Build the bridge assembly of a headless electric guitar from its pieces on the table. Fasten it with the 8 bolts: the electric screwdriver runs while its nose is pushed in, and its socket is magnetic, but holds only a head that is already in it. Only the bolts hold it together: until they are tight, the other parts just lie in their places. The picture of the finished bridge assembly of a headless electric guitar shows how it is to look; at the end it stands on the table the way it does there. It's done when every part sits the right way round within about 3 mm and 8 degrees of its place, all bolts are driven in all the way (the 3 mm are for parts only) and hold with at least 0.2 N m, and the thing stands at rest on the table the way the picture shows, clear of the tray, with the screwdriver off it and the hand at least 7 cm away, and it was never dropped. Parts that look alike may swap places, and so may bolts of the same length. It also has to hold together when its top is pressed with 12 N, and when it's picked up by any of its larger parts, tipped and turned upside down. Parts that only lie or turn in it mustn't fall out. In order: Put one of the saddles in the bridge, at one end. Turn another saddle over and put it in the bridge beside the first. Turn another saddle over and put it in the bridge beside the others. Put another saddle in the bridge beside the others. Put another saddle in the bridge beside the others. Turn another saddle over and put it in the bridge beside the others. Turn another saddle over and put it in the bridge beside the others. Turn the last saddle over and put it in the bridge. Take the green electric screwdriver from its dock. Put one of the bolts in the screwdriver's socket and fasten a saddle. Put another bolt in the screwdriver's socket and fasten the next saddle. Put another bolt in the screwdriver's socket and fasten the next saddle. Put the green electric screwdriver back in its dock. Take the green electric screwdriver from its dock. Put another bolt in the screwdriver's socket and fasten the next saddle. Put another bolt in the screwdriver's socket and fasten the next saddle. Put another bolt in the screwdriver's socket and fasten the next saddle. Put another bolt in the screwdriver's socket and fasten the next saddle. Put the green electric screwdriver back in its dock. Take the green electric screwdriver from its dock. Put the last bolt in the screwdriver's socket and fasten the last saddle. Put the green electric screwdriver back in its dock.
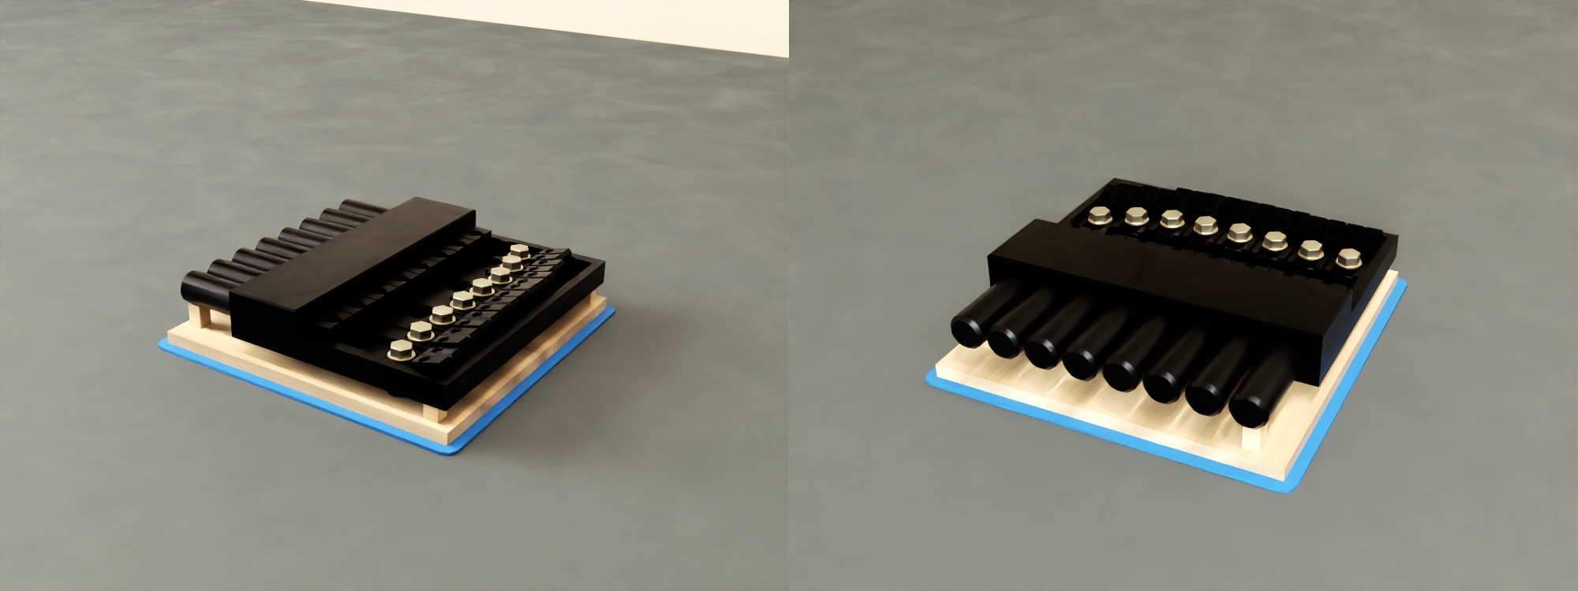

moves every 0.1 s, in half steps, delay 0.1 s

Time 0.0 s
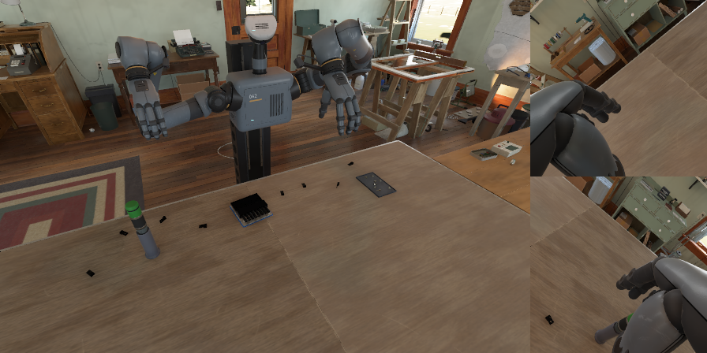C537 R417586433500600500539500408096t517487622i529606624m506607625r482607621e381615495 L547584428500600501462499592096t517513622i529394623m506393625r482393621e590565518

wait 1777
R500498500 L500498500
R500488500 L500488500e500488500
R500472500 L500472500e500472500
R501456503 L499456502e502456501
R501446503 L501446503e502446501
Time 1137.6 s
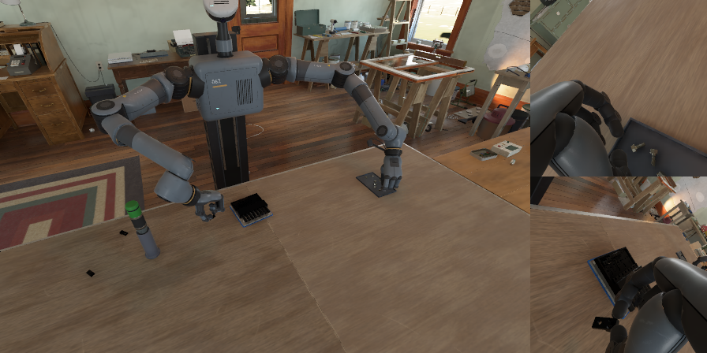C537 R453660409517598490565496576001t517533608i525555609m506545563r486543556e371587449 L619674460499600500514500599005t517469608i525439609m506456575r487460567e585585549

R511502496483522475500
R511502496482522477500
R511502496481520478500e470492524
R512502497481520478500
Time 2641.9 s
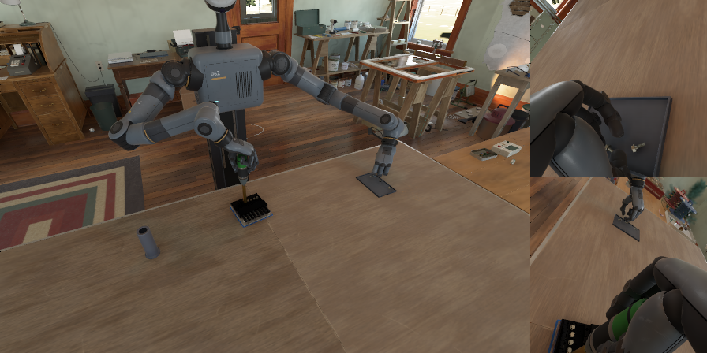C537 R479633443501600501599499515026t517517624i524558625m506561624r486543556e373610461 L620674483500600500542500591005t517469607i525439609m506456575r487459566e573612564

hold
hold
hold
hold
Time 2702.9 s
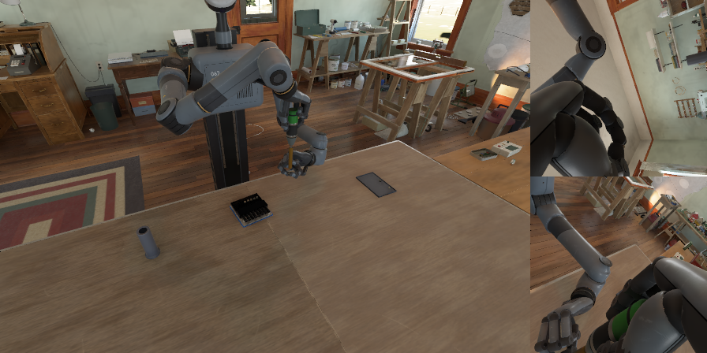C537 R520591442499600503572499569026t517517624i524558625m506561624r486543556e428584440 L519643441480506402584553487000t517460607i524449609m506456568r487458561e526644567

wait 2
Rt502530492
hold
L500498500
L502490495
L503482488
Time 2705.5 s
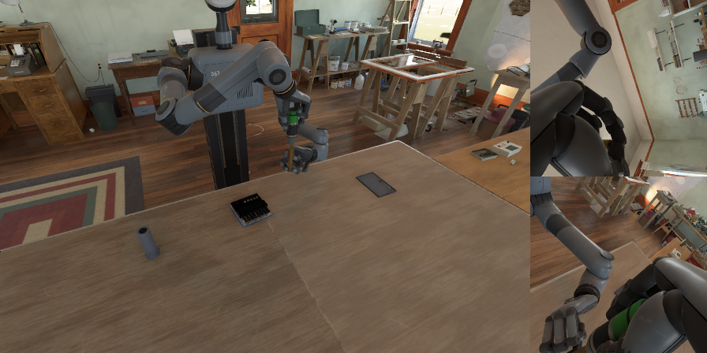C537 R520591442499600503576499565025t517517624i524558625m506561624r486543556e428584440 L520637439480506402584553487000t517461608i524449609m506456568r487458561e528644566

R502498501500532500500
R505500504497534503500
R509500510491534505500
R503500512491534500500
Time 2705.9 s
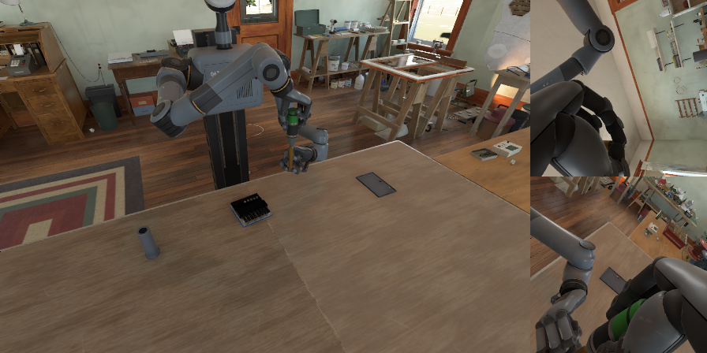C537 R521591442498600501590501544025t517517624i524558625m506561624r486543556e424585440 L520637439480506402584553487000t517461608i524449609m506456568r487458561e528644566

R494498513492532492500
R486498502499532488500
R481498494504532486500
R485498485509534489500
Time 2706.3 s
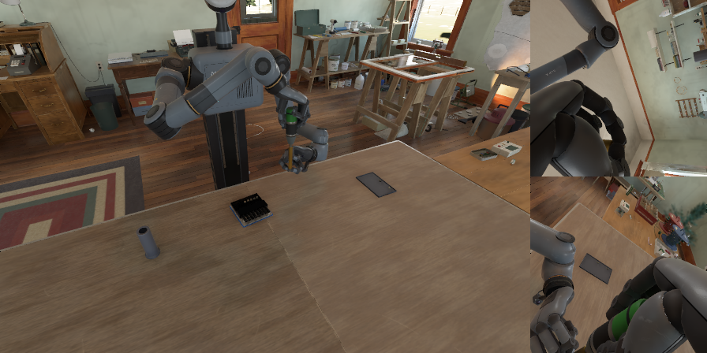C537 R520591444503600498598497521025t517517624i524558625m506561624r486543556e418587439 L520637439480506402584553486000t517461608i524449609m506456568r487458561e528644566

R494498480513534495500
R501498478515532500500 L502500501
R507500479514532504500
R514502484511534509500
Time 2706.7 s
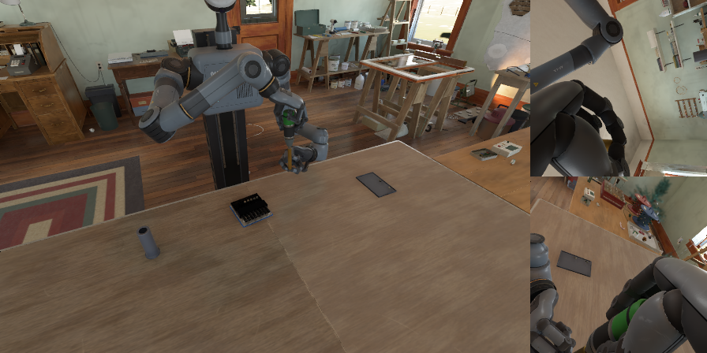C537 R520591439507600506600493496025t517517624i524558625m506561624r486543556e413590440 L520637439480506402584553487000t517461608i524449609m506456568r487458561e528644566

R517502490508534512500
R519500496501532513500
R519500502495532515500
R516500509493534512500
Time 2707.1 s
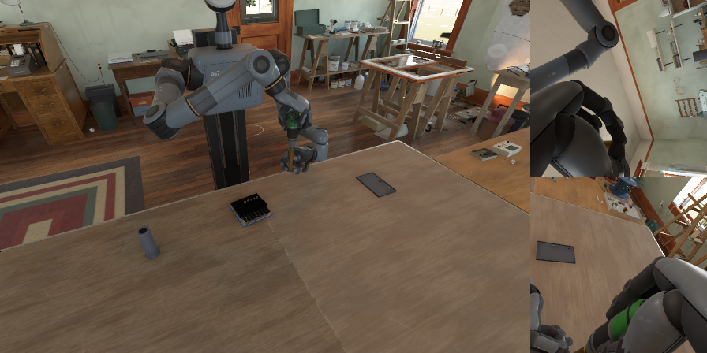C537 R523592437500600509596503471025t517517624i524558625m506561624r486543556e418587439 L520637439480506402584553487000t518461608i524449610m506456568r487458561e528644566

R511498516488532508500
R504498519485522504500
R497498521485508500500
R489500519489500495500
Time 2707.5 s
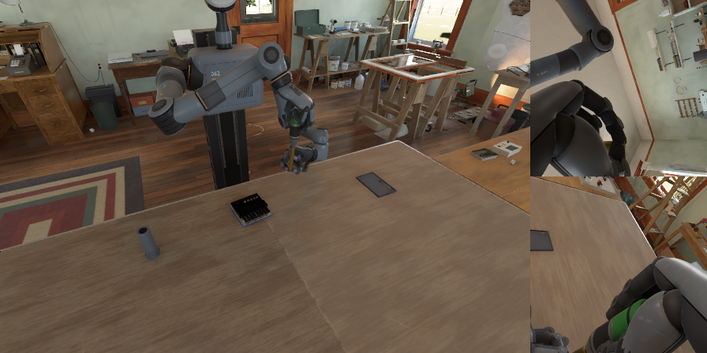C537 R525592440496600501588504453025t517517624i524558625m506561624r486543556e423583439 L520637439480506402584553487000t518461608i524449610m506456568r487458561e528644566

R485498515493500490500
R482498505498500490500
R483498495502500490500
R492500488509498495500
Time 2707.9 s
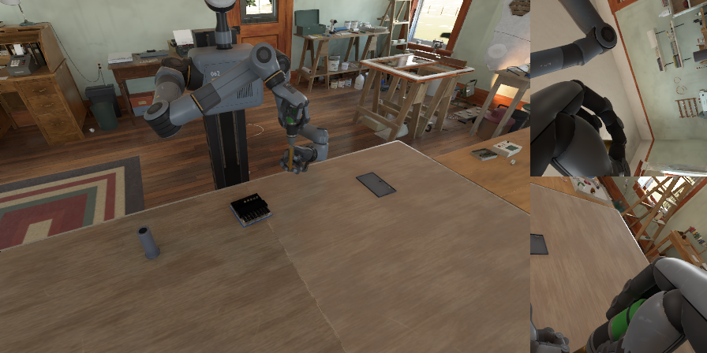C537 R522591442502600497588496453025t517517624i524558625m506561624r486543556e419585439 L520637439480506402584553487000t518461608i524449609m506456568r487458561e528644566

R501500483510500502500
R505500489507500503500
Ri500490497
hold
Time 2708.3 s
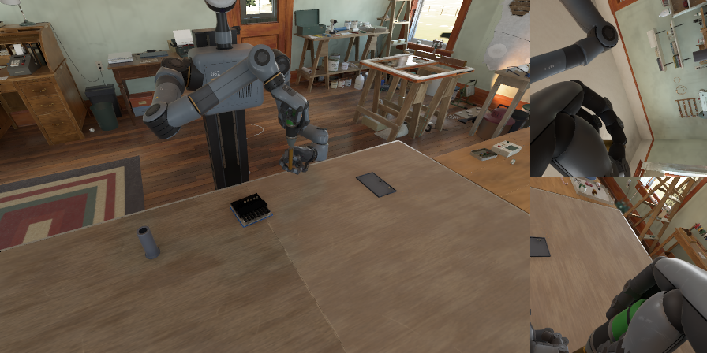C537 R523592439503600502588499453025t517517624i524558625m506561624r486543556e418586439 L520637439480506402584553487000t518461608i524449610m506456568r487458561e528644566

hold
R500498500e521536512
hold
hold
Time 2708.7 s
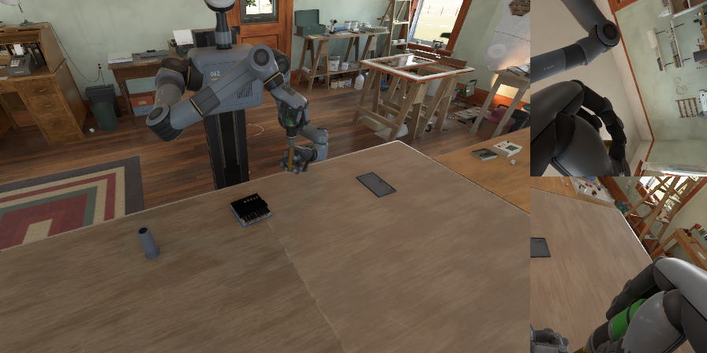C537 R522591439503600503588499453025t517517624i524558625m506561624r486543556e419589440 L520637439480506402584553487000t518461608i524449610m506456568r487458561e528644566

hold
hold
hold
Lm500500499r500500499
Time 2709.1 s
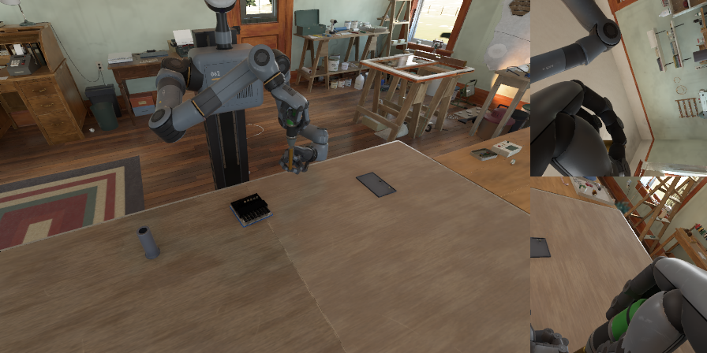C537 R523591439503600502588499453025t517517624i524558625m506561624r486543556e421591440 L520637439480506402584553487000t518461608i524449610m506456568r487458561e528644566

hold
Lt501497499m500500498r500500498
Li500504497r500500499
L499504502i500503497m500499500
L501510503t500498499m500500501r500500501
L501518503i500503498m500500502
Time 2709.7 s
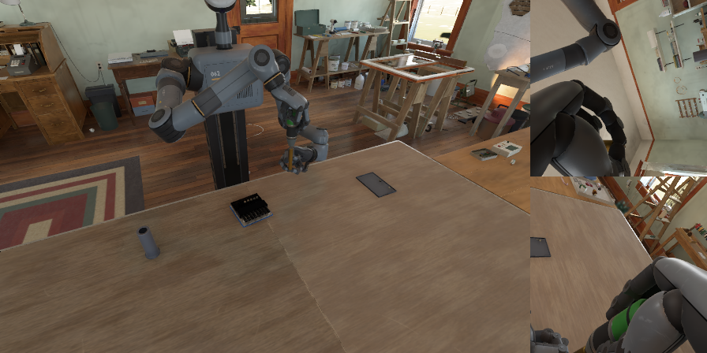C537 R523592439503600502588499453025t517517624i524558625m506561624r486543556e421591440 L520637439480506402584553486000t518461608i524448609m506456567r487458559e528644566

L499524502r500501502
L499518502m500500502
L500506500i500501499r500501502
Lr500500501
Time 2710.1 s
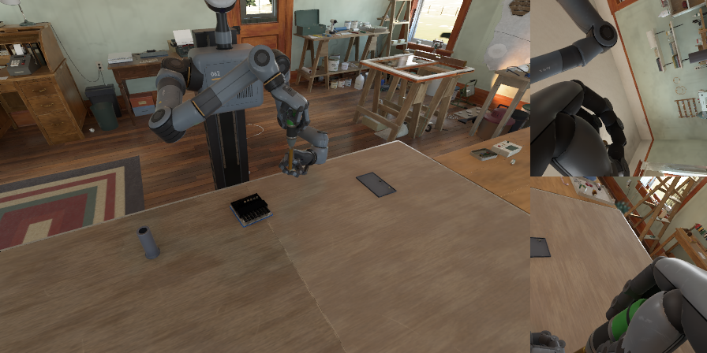C537 R523592439503600502588499453025t517517624i524558625m506561624r486543556e421591440 L520641439480506402584553487000t517460607i524450608m506456569r487459561e527644566

Lm500500501r500500501
Li500501500
hold
hold
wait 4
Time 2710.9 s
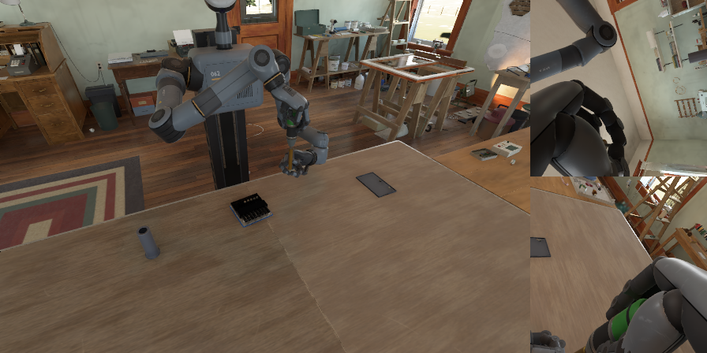C537 R523592439503600502588499453025t517517624i524558625m506561624r486543556e421591440 L520641439480506402584553487000t517460607i524450609m506456570r487459562e527644565

hold
hold
hold
hold
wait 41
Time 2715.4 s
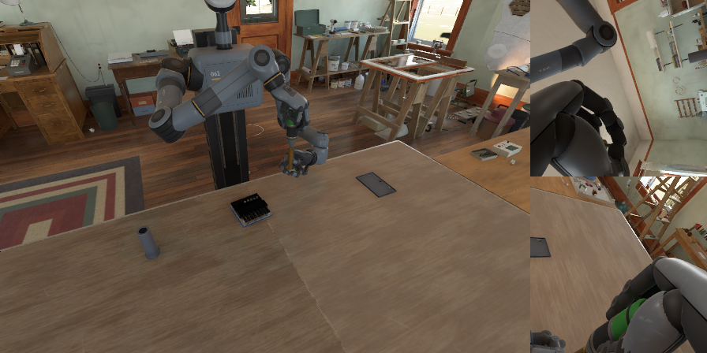C537 R523592439503600502588499453025t517517624i524558625m506561624r486543556e421591440 L520641439480506402584553487000t517460607i524450609m506456570r487459562e527644565

hold
hold
hold
hold
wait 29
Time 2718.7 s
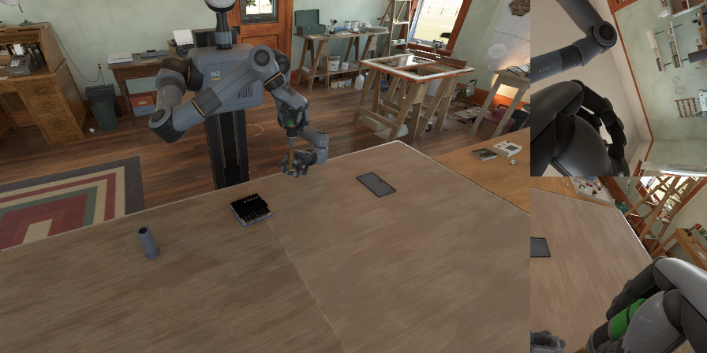C537 R523592439503600502588499453025t517517624i524558625m506561624r486543556e421591440 L520641439480506402584553487000t517460607i524450609m506456570r487459562e527644565

hold
hold
hold
hold
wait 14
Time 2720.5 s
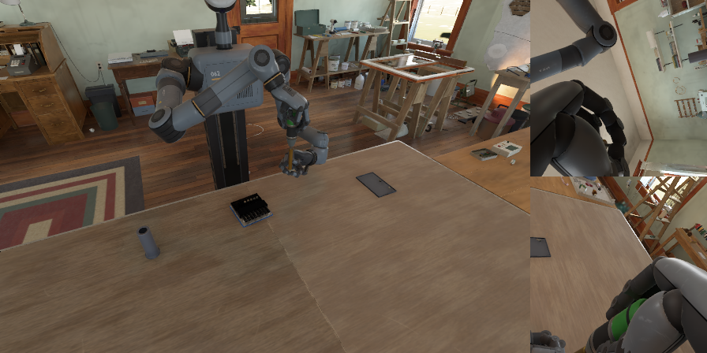C537 R523592439503600502588499453025t517517624i524558625m506561624r486543556e421591440 L520641439480506402584553487000t517460607i524450609m506456570r487459562e527644565

hold
hold
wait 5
L500500504i500500499m500500501r500500501
L501502512t500503500i500495500m500500502r500500502
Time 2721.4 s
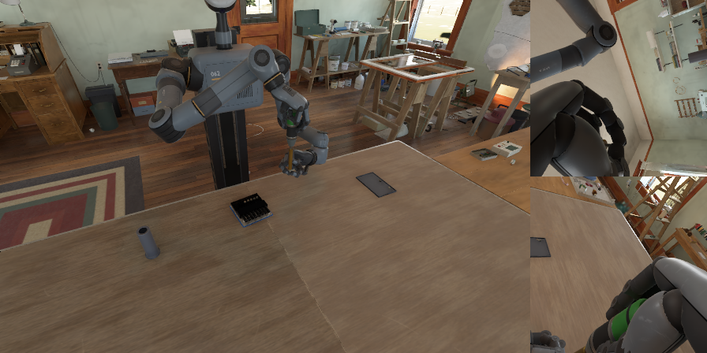C537 R523592439503600502588499453025t517517624i524558625m506561624r486543556e421591440 L520641439480506402584553487000t517460607i524450609m506456570r487459562e527644565

L505502524t500507501i501491501m500500504r500500504
L508502536t500508501i501490500m500500504
R490504502500496500500m500483492 L509500548t500506500i501493500
R473516501500490500500 L511498559
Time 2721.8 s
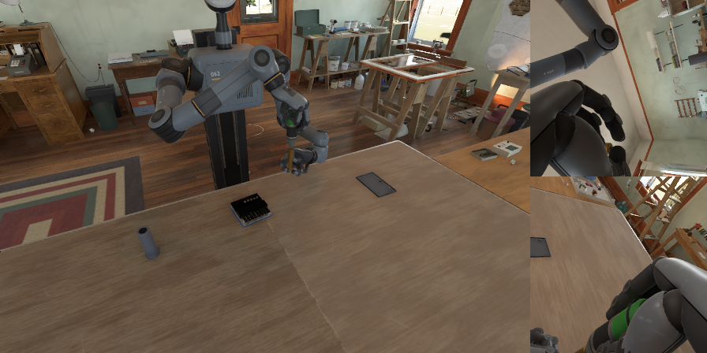C537 R523592439503600502588499453025t517517624i524558625m506561624r486543556e421591440 L521642444480506402584553487000t517466608i525442609m506456574r487459566e526644570

R453528501500484500500 L516500553503498499500e496486549
R439538504500478500500i500489496m500483491 L521504527507492499500
R433544503502474501500 L534508508514484498500
R431548502502472501500 L548514506521476498500
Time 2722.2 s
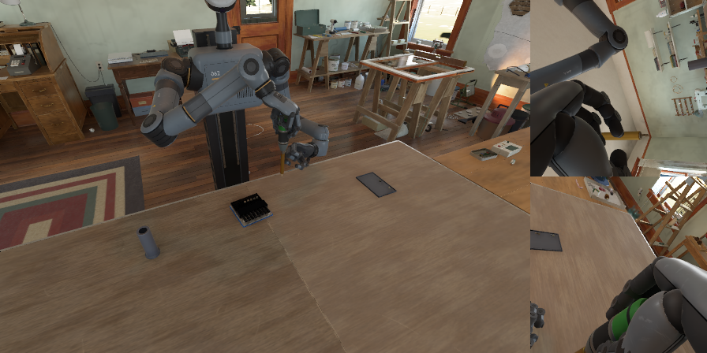C537 R514597440503600502593498463025t517518624i524558625m506561624r486543556e411596442 L525642453483509402584553490005t517468607i525439609m506456575r487459566e525641579

R431548502500472500500 L557514510525472498500
R427550503500472500500 L561514510524470500500
R428548501502472501500 L560514507524470500500e519482532
R430548500501472503500 L558518506525470502500
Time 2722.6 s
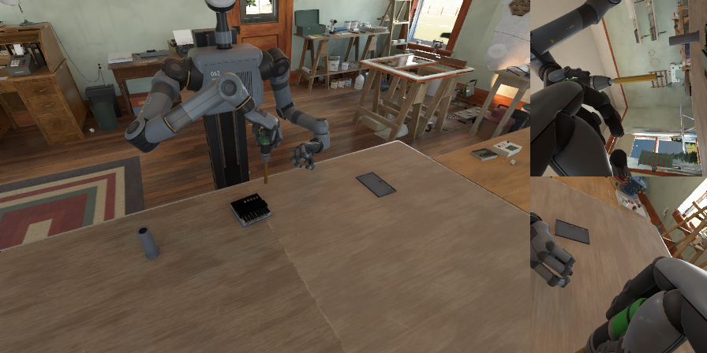C537 R499609440502600503599498483025t517518624i524558625m506561624r486543556e393604447 L537646455502526403584552516005t517469607i525439609m506456575r487459566e526639585

R432548500501472503500 L558518506525470502500
R433548503502472501500 L560516507524470504500
R437542503500476500500 L558516506524470506500
R449532501500480500500 L559518504523470508500
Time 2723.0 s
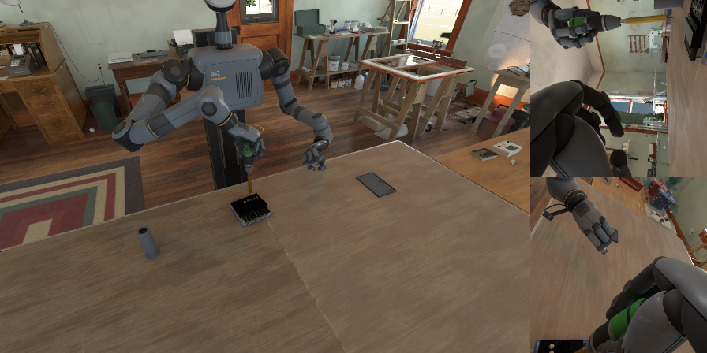C537 R484619441501600504600499504025t517518624i524558625m506561624r486543556e378607455 L550650457521544413577548542005t517469607i525438609m506456575r487459566e532634591

R468524499501486503500 L557518504523470508500
R486524498 L559518504524470511500
R496522498 L562516503524470511500e459530464
R498514499 L562514503521470512500
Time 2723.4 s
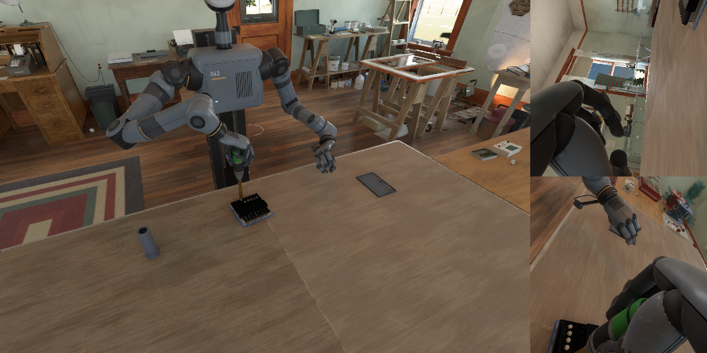C537 R476626441501600504599499514025t517518624i524558625m506561624r486543556e372608460 L563654458535560427562543565005t517469607i525438609m506456575r487459566e532635590

R498506499 L564516504520470513500
L563520506522470514500
L563520506521470516500
L564520504519470517500
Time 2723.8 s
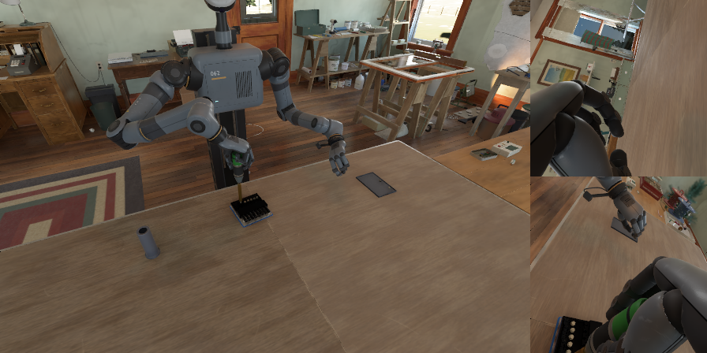C537 R476628440500600505599499514025t517518624i524558625m506561624r486543556e372608461 L577658460541573446543537583005t517469607i525438609m506456575r487459566e527640580

L564518504519470517500e500516441
L564518504519470517500
L564516504516472518500
L565516502515472520500
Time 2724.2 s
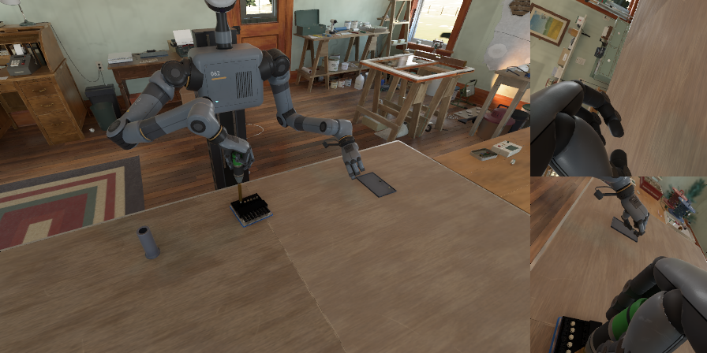C537 R476628440500600505599499514025t517518624i524558625m506561624r486543556e372608460 L590662461541585466519528594005t517469607i525438609m506456575r487459566e527643568

L564516504513470521500
L566516505513470521500
R500498500 L565518507513472521500
L566518505510472522500e530490448
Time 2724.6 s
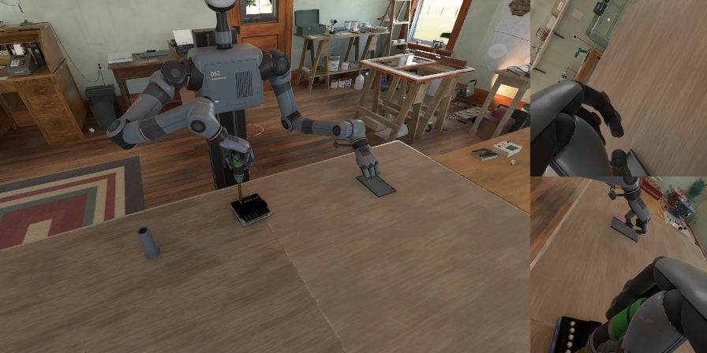C537 R476628440500600505599499514025t517518624i524558625m506561624r486543556e372608460 L603666462531593483494520598005t517469607i525438609m506456575r487459566e533643558

L567518506508470521500
L566518505507470523500
L565518507507470523500
L565518507505472524500
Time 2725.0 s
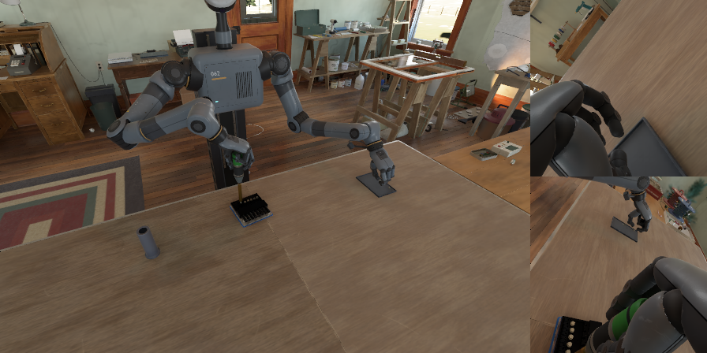C537 R476628440500600505599499514025t517518624i524558625m506561624r486543556e372608460 L617670463517598495471510595005t517469607i525438609m506456575r487459566e540640547

L560518509502474521500
L549514508502480516500
L531508505502486510500
hold
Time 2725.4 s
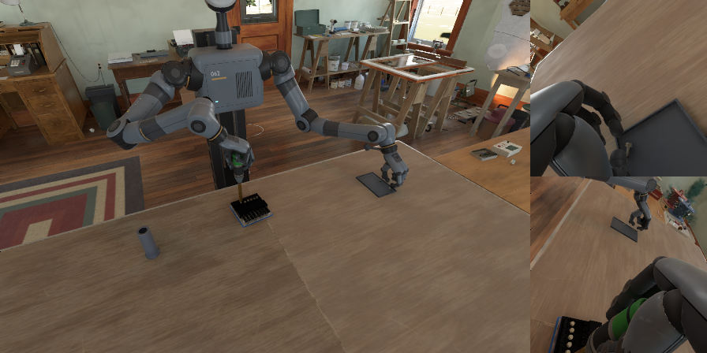C537 R476628440500600505599499514025t517518624i524558625m506561624r486543556e372608460 L629674465501600500453501588005t517469607i525438609m506456575r487459566e549634539

hold
hold
hold
hold
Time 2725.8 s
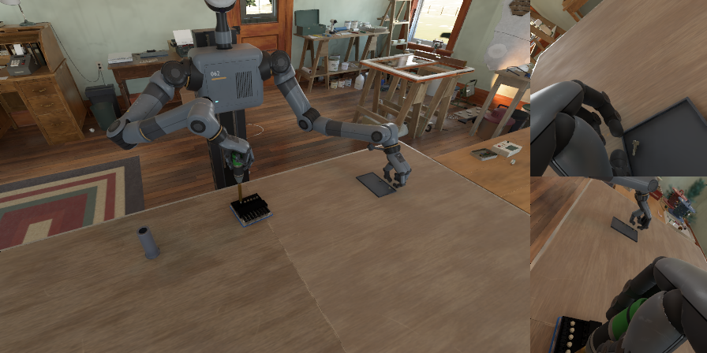C537 R476628440500600505599499514025t517518624i524558625m506561624r486543556e372608460 L631674465500600500450500587005t517469607i525438609m506456575r487459566e550633538

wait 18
Rm500482491
hold
hold
hold
hold
hold
hold
hold
hold
hold
hold
hold
hold
hold
hold
hold
hold
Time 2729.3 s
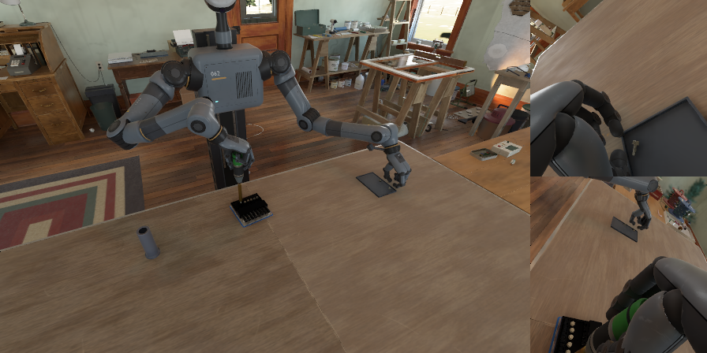C537 R476628440500600505599499514025t517518624i524558625m506561624r486543556e372608460 L631674465500600500451500587005t517469607i525438609m506456575r487459566e550633538

hold
hold
hold
hold
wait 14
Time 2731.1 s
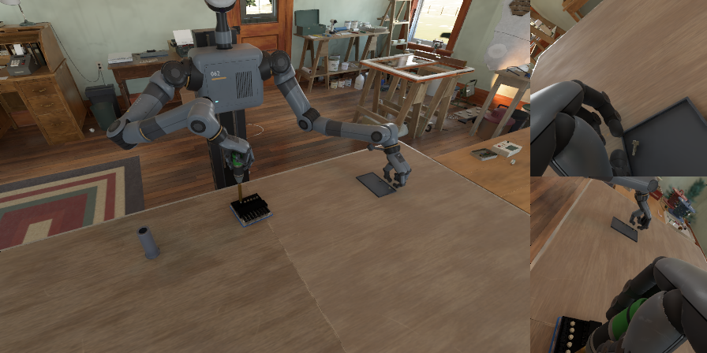C537 R476628440500600505599499514025t517518624i524558625m506561624r486543556e372608460 L631674465500600500451500587005t517469607i525438609m506456575r487459566e550633538

hold
Rm500482490
hold
hold
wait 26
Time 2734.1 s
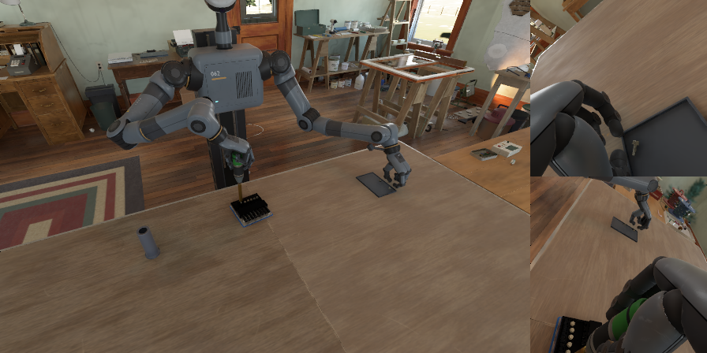C537 R476628440500600505599499514025t517518624i524558625m506561624r486543556e372608460 L631674465500600500451500587005t517469607i525438609m506456575r487459566e550633538

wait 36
Rt502529493
hold
hold
hold
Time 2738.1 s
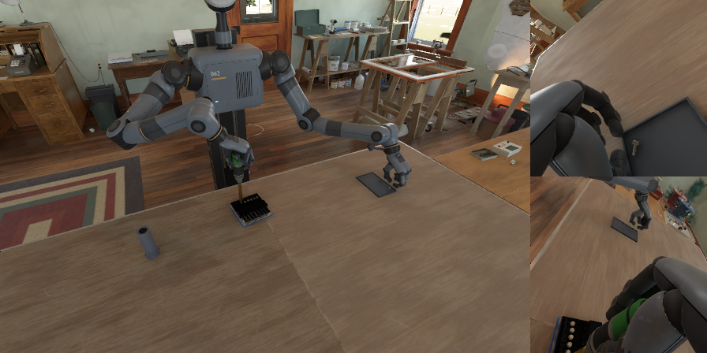C537 R476628440500600505599499514025t517517624i524558625m506561624r486543556e372608460 L631674465500600500451500587005t517469607i525438609m506456575r487459566e550633538

hold
hold
hold
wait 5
Rt501529492
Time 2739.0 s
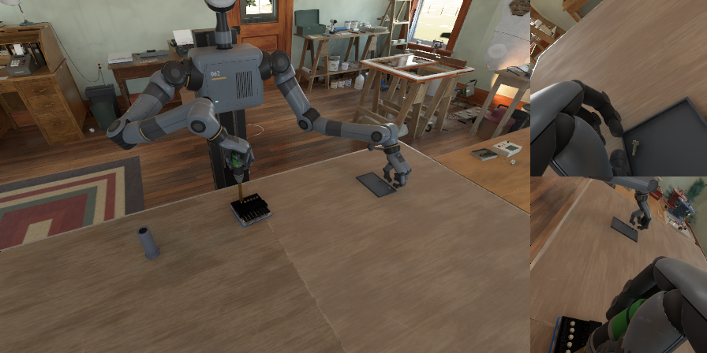C537 R476628440500600505599499514025t517517624i524558625m506561624r486543556e372608460 L631674465500600500451500587005t517469607i525438609m506456575r487459566e550633538

hold
hold
hold
hold
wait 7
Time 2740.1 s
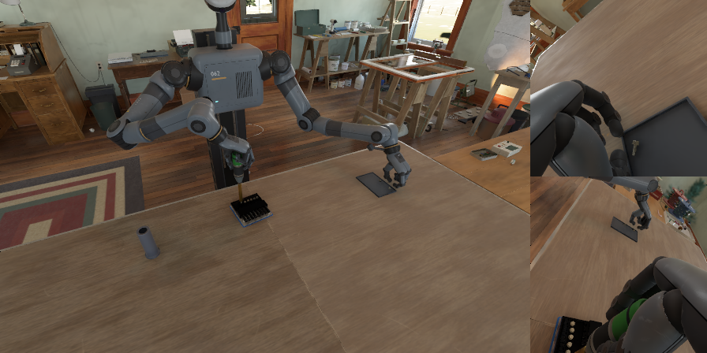C537 R476628440500600505599499514025t517517624i524558625m506561624r486543556e372608460 L631674465500600500451500587005t517469607i525438609m506456575r487459566e550633538

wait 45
Rm500483491
hold
hold
hold
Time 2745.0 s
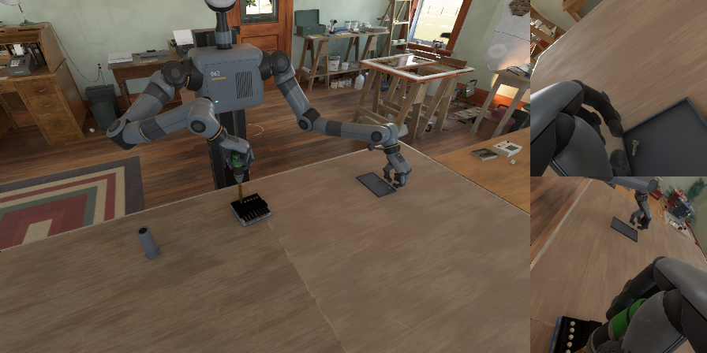C537 R476628440500600505599499514025t517517624i524558625m506561624r486543556e372608460 L631674465500600500451500587005t517469607i525438609m506456575r487459566e550633538

hold
Ri500489496
Ri500489496
Ri500489496
Ri500489496
Ri500489496
Ri500489496
Ri500489496
R502500501i500489496
Ri500489496
Ri500489496
R499498502i500489496
R499500502i500489496
Ri500489496
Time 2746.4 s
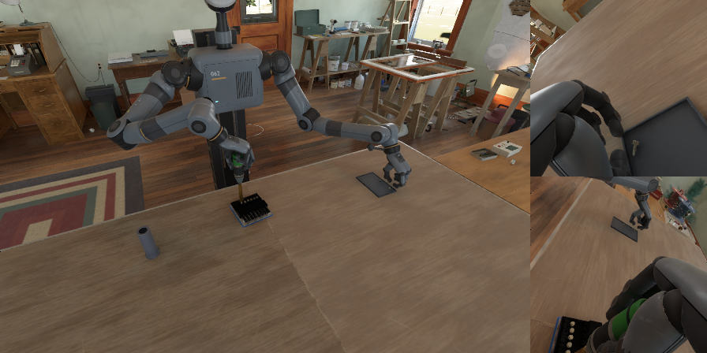C537 R476629440500600505599499514025t517517624i524558625m506561624r486543556e372609460 L631674465500600500451500587005t517469607i525438609m506456575r487459566e550633538

Ri500489496
R500500500i500489496
Ri500489496
R500500500i500489496
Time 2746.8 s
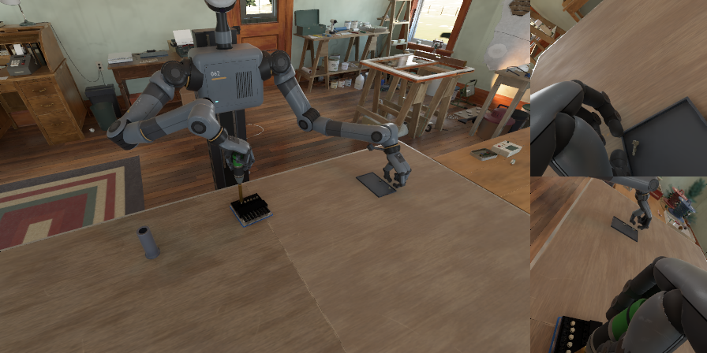C537 R476629440500600505599499514025t517517624i524558625m506561624r486543556e372609461 L631674465500600500451500587005t517469607i525438609m506456575r487459566e550633538

R500500500i500489496
R502502501i500489496
Ri500489496
R501502503i500489496
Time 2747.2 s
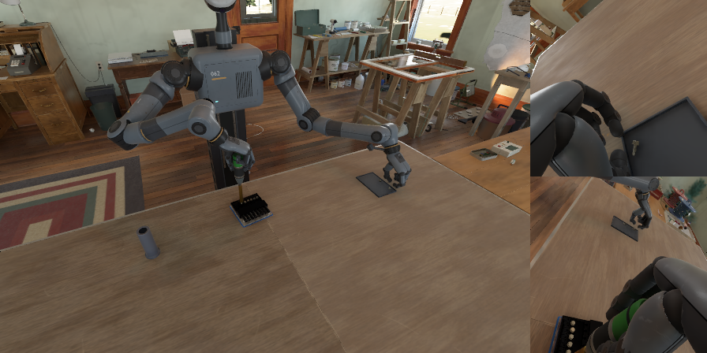C537 R476630440500600505599499514025t517517624i524558625m506561624r486543556e372609461 L631674465500600500451500587005t517469607i525438609m506456575r487459566e550633538

R501502503i500489496
R501502503i500489496
R500502500i500489496
R500502500i500489496
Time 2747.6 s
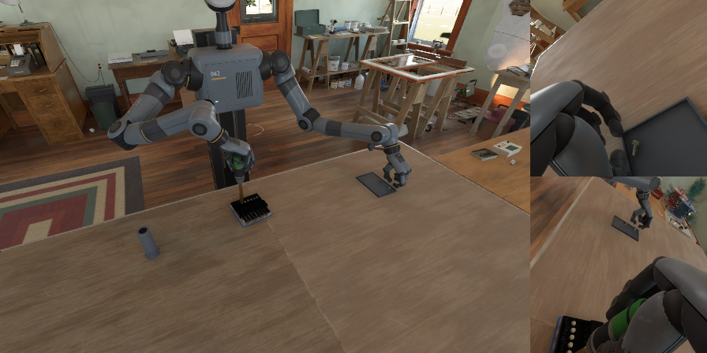C537 R477631441500600505599499514025t517517624i524558625m506561624r486543556e372609461 L631674465500600500451500587005t517469607i525438609m506456575r487459566e550633538

R500498500
hold
hold
hold
R499498502
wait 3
